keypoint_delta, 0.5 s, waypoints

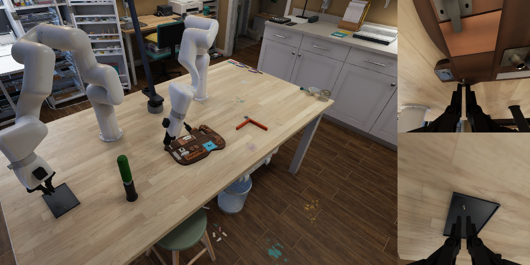R -591 771 569, 19 98 -9, 44 -1 90, 8. L -141 774 886, -35 92 -17, 43 0 -90, 6. Camera 826, 2 63 78, 100 -2 0

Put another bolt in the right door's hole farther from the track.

R500500500498500496502500504 L499504500499501505504501495
